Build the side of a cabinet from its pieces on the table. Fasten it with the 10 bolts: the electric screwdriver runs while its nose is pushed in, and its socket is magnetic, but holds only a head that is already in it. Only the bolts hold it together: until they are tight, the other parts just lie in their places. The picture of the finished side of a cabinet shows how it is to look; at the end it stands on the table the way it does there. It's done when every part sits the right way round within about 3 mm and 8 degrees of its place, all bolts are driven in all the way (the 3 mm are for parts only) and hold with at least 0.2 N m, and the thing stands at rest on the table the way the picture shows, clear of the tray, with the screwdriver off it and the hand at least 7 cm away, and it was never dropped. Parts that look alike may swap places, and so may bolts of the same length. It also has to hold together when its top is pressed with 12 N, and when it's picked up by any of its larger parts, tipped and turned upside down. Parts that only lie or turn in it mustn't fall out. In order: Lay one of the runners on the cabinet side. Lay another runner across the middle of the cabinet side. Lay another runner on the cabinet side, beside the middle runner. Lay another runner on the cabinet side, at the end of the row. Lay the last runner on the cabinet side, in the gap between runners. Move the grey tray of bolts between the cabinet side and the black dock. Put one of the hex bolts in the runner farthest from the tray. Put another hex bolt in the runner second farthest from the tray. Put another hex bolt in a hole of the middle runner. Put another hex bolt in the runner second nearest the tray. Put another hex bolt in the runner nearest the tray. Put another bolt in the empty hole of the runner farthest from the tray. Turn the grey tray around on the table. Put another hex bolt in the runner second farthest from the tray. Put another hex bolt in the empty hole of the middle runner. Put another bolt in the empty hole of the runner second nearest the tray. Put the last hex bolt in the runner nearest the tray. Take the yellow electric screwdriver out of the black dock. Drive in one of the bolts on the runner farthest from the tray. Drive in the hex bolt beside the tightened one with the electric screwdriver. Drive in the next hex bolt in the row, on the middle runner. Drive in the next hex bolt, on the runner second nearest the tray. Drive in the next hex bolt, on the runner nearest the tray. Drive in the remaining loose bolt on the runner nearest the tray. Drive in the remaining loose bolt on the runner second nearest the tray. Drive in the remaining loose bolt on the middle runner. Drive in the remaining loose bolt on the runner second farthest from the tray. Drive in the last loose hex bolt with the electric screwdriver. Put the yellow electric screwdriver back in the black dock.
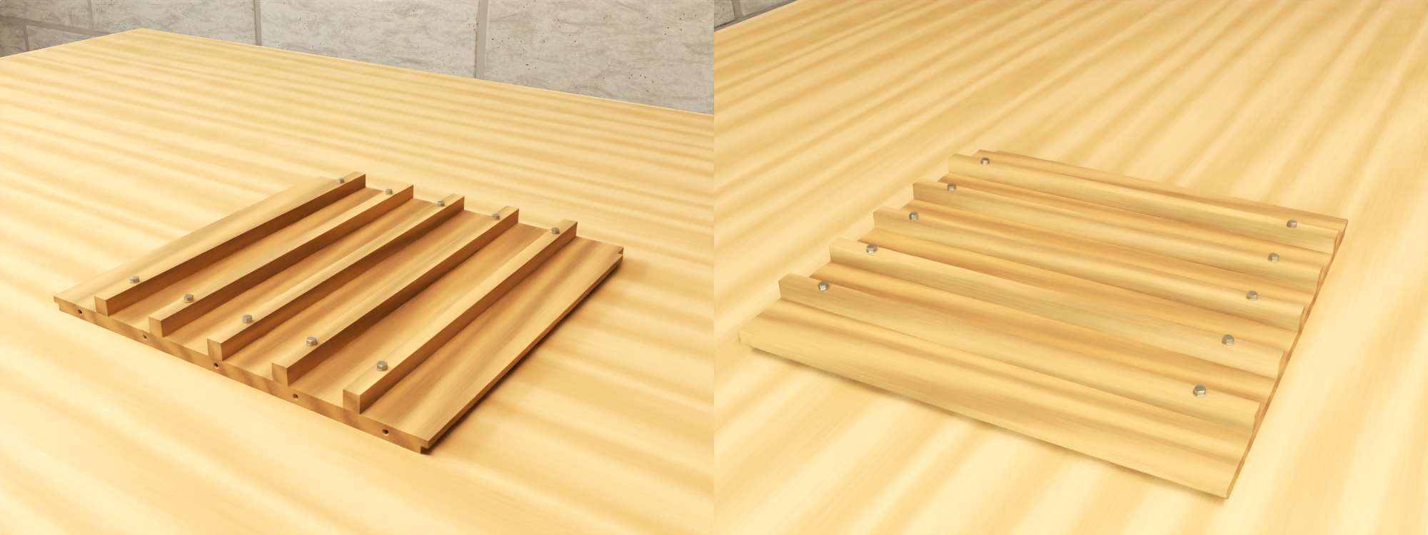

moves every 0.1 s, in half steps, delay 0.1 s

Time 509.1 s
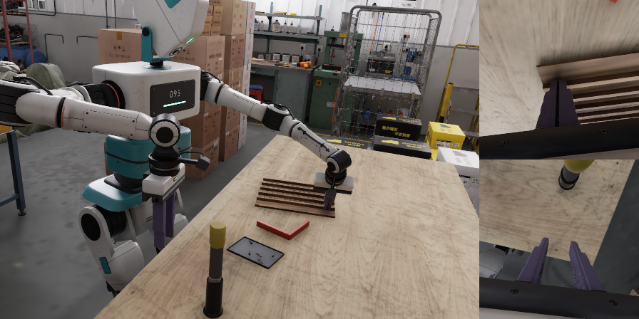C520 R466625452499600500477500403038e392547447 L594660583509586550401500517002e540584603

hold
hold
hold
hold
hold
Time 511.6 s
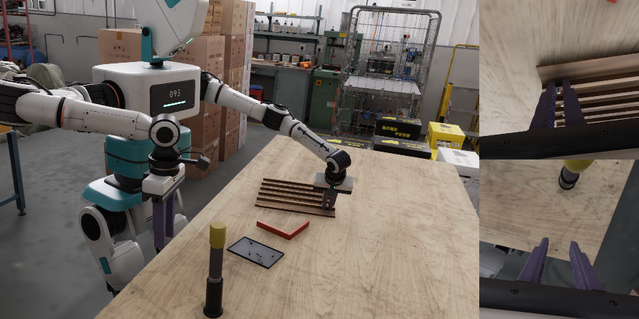C520 R466625452499600500477500403038e392547447 L594660583509586550401500517013e540584604

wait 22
L500496498
L499488494
L497478487498500500500
L492470482496498501500
L485468476494496501500
L477474466488494499500
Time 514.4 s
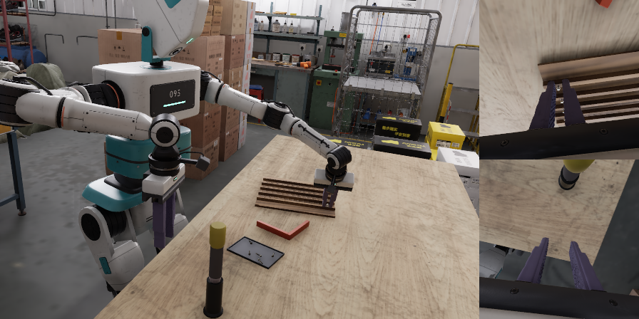C520 R466625452499600500477500403038e392547447 L593656580508587549401500517013e541582604

L466482453480490497500e508488527
L456492443474486496500
L449496437470484497500
L447498435468482497500
L448496433466482496500
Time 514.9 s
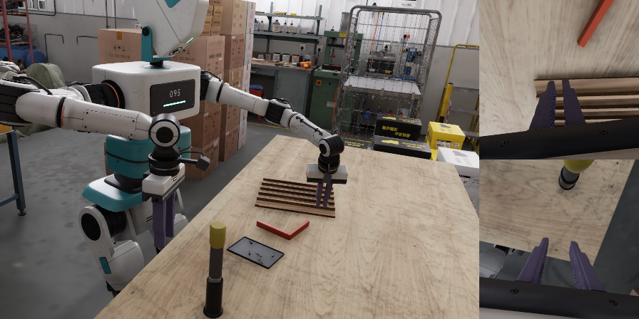C520 R466625452499600500477500403038e392546447 L583652566507595531400506506013e542580611

L448498433466484496500
L448500433466484496500
L446500430468484497500e497514522
L448500431468484497500
L448500433466484496500
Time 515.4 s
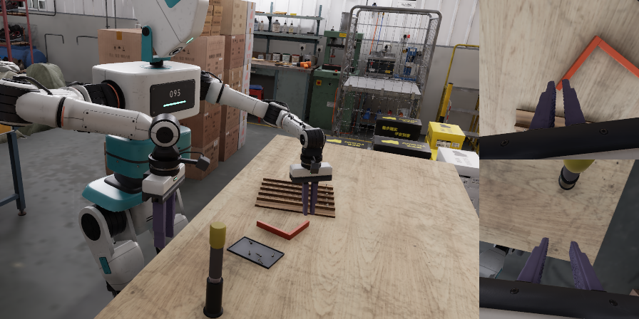C520 R466625452499600500477500403038e392546447 L569651548510600501401510488013e542585619

L449502435466484496500
L449500435468484497500
L450502433468484497500
L450502431466484496500
L452504433466484496500
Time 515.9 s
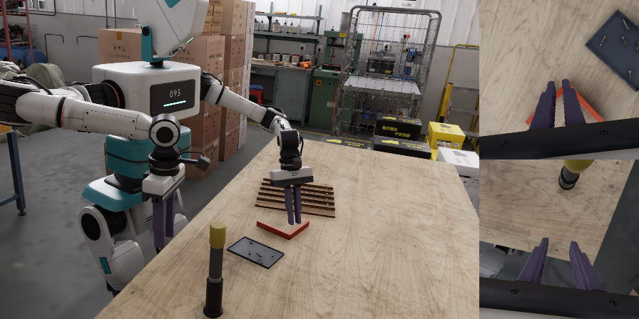C520 R466625452499600500477500403038e392546447 L555651529516595473405507470013e539592622

L450502433466484496500
L450500433466484496500
L452498432466484494500e475538484
L452498432466484494500
L451498435468484495500
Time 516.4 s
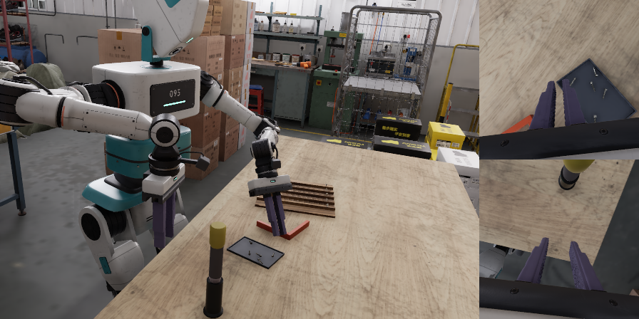C520 R466625452499600500477500403038e392546447 L541651510526581448411499454013e534603620

L456504443470486497495
L464510451474488496500
L475522467482490496500
L484530480488496497500
L492534492494498499500
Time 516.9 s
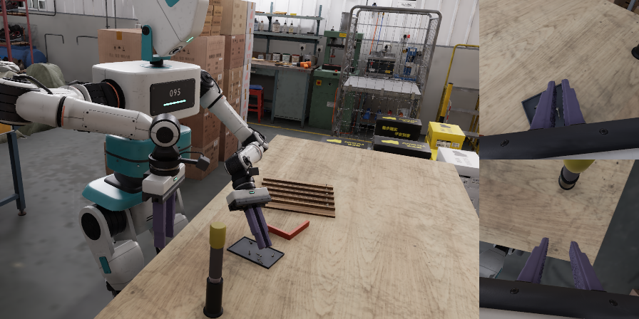C520 R466625452499600500477500403038e392546447 L531653496537565434418490444006e523616613

L497530497e493508503
L500520498
L502508500
hold
hold
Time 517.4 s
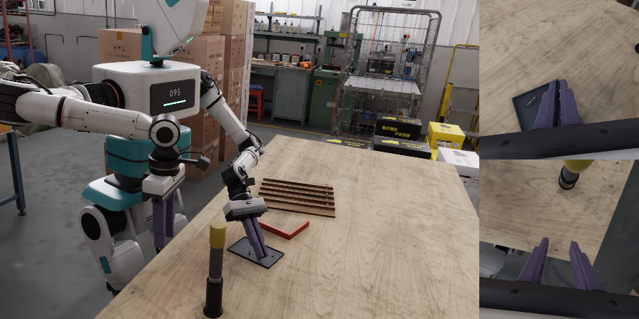C520 R466625452499600500477500403038e392546447 L530660495538563432418489444006e521618613

hold
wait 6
L500504500
L500510500
L500512500
L500510500
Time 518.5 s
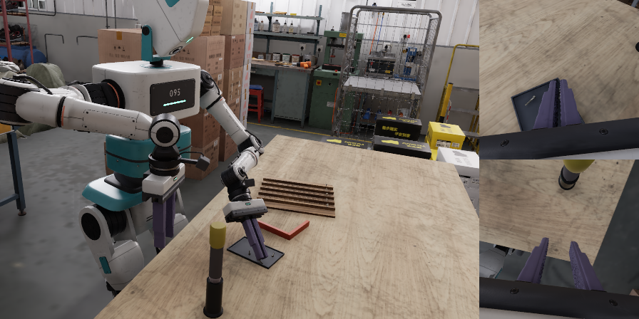C520 R466625452499600500477500403038e392546447 L530661495538563432418489444006e520619614

L500506500
L502502500
hold
L504500501
L503500503
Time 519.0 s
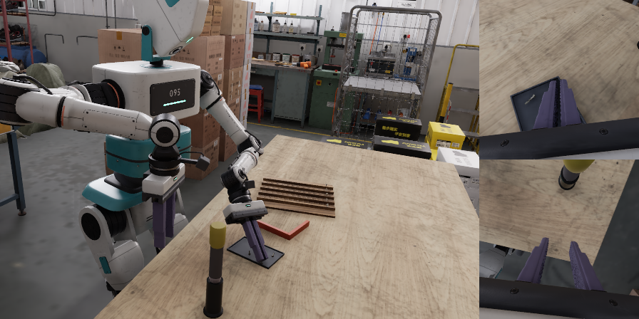C520 R466625452499600500477500403038e392546447 L530662495538563432418489444006e520619614

L505498503
hold
L504498501
L503500503
L503500503
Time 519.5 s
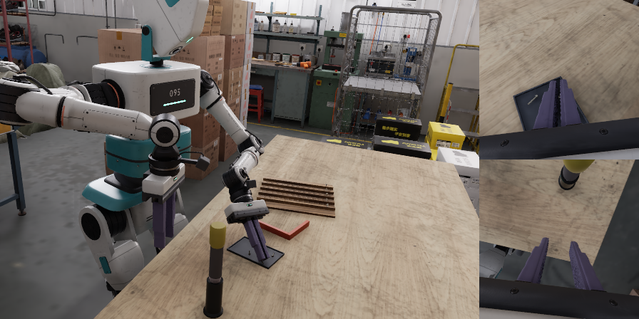C520 R466625452499600500477500403038e392546447 L531662496538563432418489444006e520619614

L503500503
hold
hold
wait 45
L500500500500502500500
L500496500500504498500
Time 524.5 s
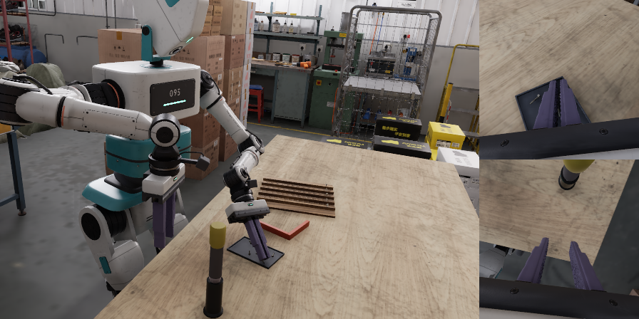C520 R466625452499600500477500403038e392546447 L532662496538563432418489444006e521618615

L500494500501506496500
L499492498503512495500
L497492497506516493500
L499492498504516491500
L498496500504516491500
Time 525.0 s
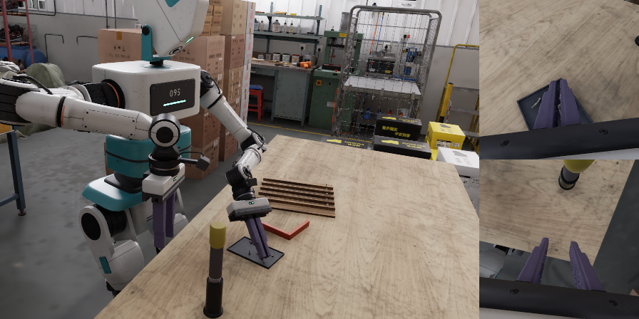C520 R466625452499600500477500403038e392546447 L531660496534564431413494451006e523616616

L500498500504512493500
L500498498503508497500
hold
hold
hold
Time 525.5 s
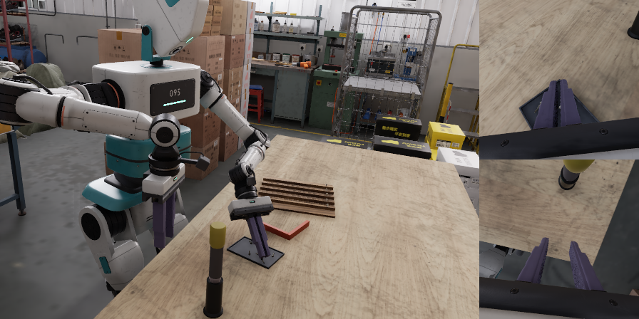C520 R466625452499600500477500403038e392546447 L531660495531564429408500460006e526613616

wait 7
L498506500
L498510500
L500512500
L500508500
L500506500
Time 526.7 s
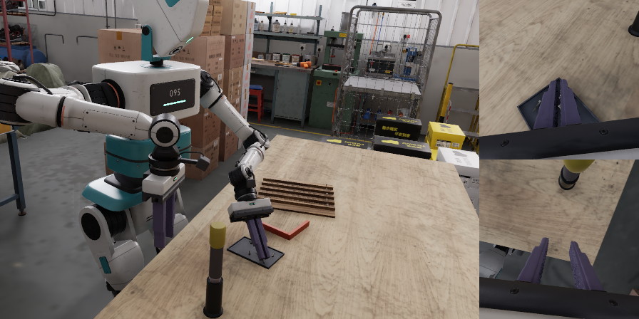C520 R466625452499600500477500403038e392546447 L531662495531564429409500460006e525614616

L500504500
L500504500
L500504500
L500504500
L500504500
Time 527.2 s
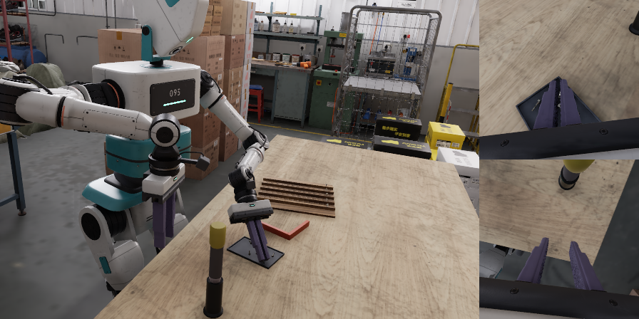C520 R466625452499600500477500403038e392546447 L531663495531564429409500460006e525614616

hold
L500504502
L500506502
L500500500
hold
hold
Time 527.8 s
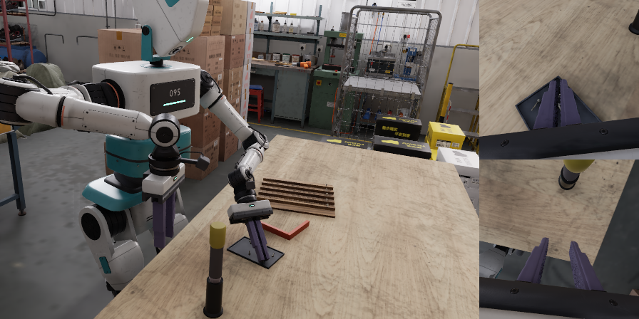C520 R466625452499600500477500403038e392546447 L531663495531564429409500460006e525615616

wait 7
L500502502500500500494
hold
hold
hold
hold
hold
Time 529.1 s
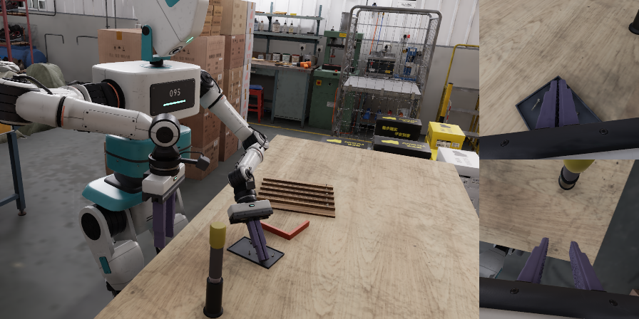C520 R466625452499600500477500403038e392546447 L531663495531564429409500460002e525615616

hold
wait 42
L502500500
L501488504502500500500
L501474513504502501500
L503466530510504500500
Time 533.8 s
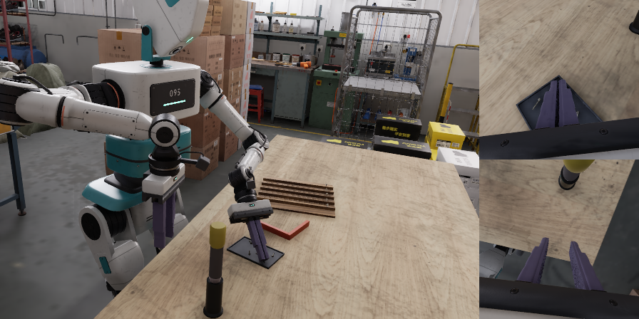C520 R466625452499600500477500403038e392546447 L531662496531564430409500460002e525614617

L507468551516506502500
L506476573522508503500
L508484592528510504500
L509490605530510503500e533444555
L508492609532510503500
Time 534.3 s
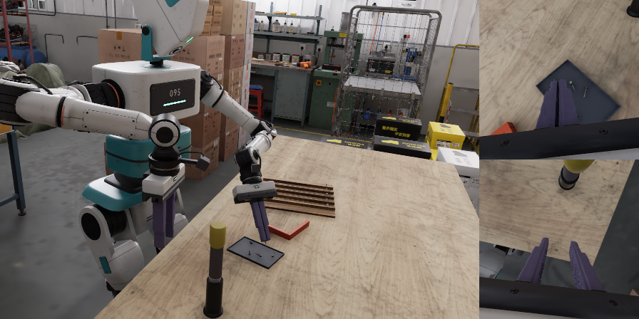C520 R466625452499600500477500403038e392546447 L533655512526575440406504466002e533604626

L509494611534512504500
L511496611534512506500
L511496611534512506500
L511494611534512504500
L512492609534510504500
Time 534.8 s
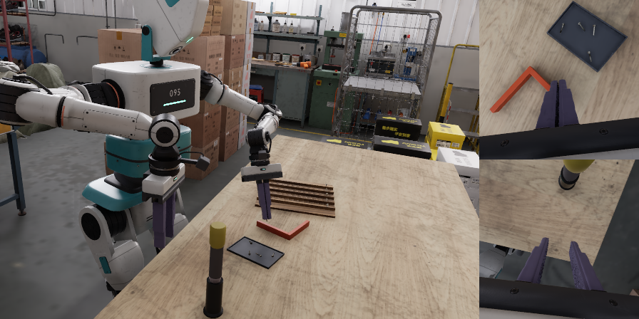C520 R466625452499600500477500403038e392546447 L535653542517591462403509478002e537591641

L513494612534510504500
L511496613534512504500
L511498613532512503500
L509498613532510503500
L511496613534510504500e490470537
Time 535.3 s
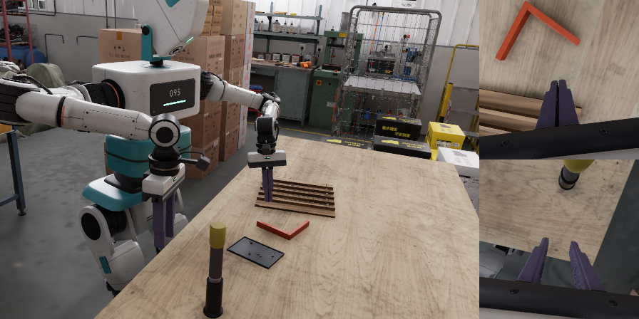C520 R466625452499600500477500403038e392546447 L538651573512599489401511492002e536582654

L511496611534510504500
L512498609534510504500
L511500611534512504500
L513498612534512504500
L513498612534510504500
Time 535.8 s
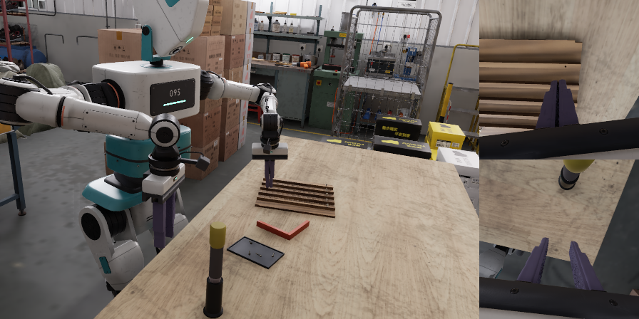C520 R466625452499600500477500403038e392546447 L541650603509598519400508505002e532575665

L512498607532510503500
L510502599528510502500
L510508589526508502500
L508514565520506503500
L505522540512504501500
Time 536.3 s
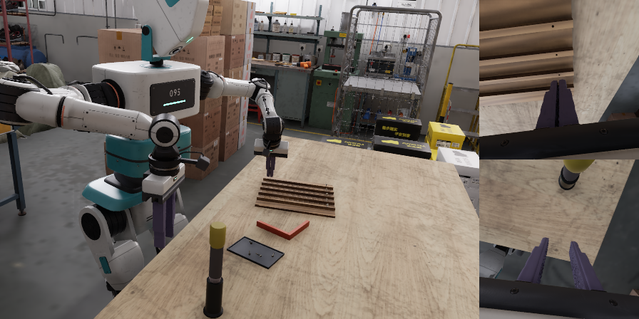C520 R466625452499600500477500403038e392546447 L543651629508590542401502515002e526572673

L506524520506502499500
L503522507
hold
hold
L500500500
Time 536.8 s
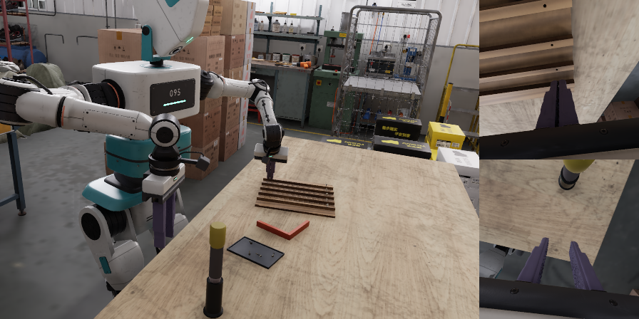C520 R466625452499600500477500403038e392546447 L545656637509586550402500518002e525574673

hold
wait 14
L500500502
L502502511
L502504519500502500500
L503508523
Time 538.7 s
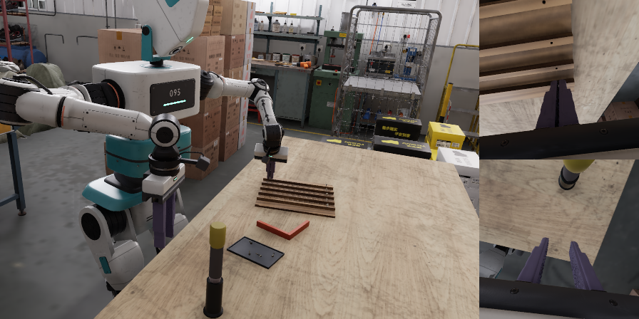C520 R466625452499600500477500403038e392546447 L545656639509586550402500518002e525573674

L502510519
L502510509
L501508502
L500504500
hold
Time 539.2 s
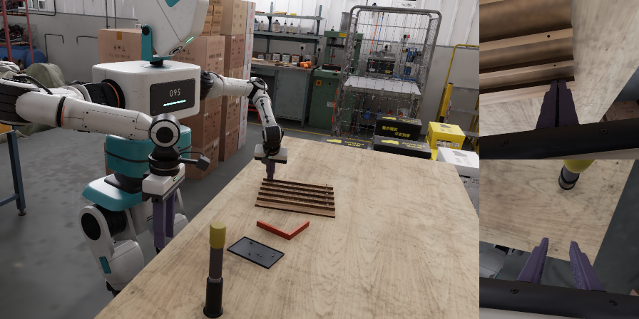C520 R466625452499600500477500403038e392546447 L545659642509586550402500518002e523572676

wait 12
L500502500
L500504498
L500504498
hold
hold
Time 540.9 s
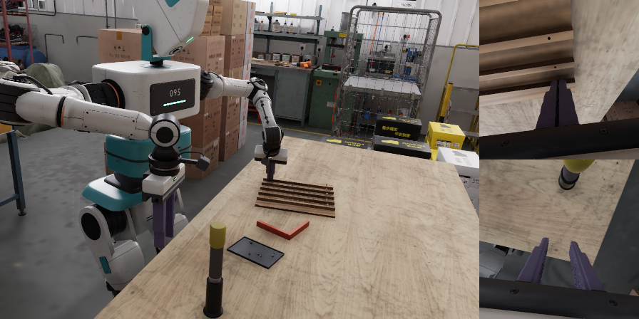C520 R466625452499600500477500403038e392546447 L545659641509586550402500518002e523573676

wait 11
L500502500
L500504500
L500504500
L500504500
L500504500
hold
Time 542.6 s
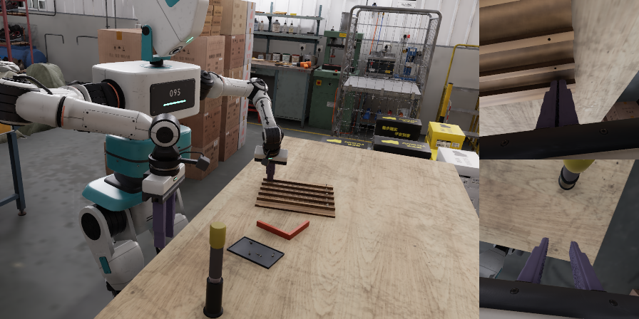C520 R466625452499600500477500403038e392546447 L545660641509586550402500518002e523573676

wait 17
L500500500500500500514
L500500500500500500511
hold
hold
hold
